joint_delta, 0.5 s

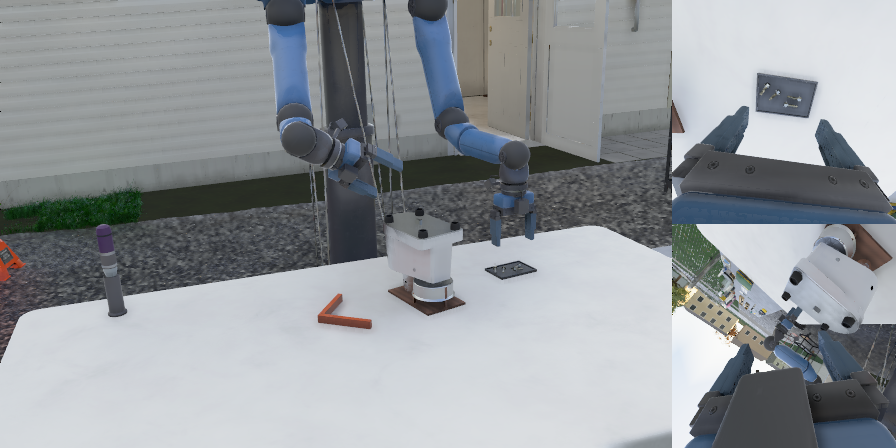R joints 10 37 61 61 -104 39, 636 -123 1091, -3 86 -50, -59 -42 -69, 94. L joints 6 16 74 0 -90 0, 532 263 859, 0 0 -100, -10 100 0, 94. Torso joints 793. Base. Camera 2085 -599 1480, -92 23 -31, 26 96 -6

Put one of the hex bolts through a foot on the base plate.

L490501473500526392460 B500500500
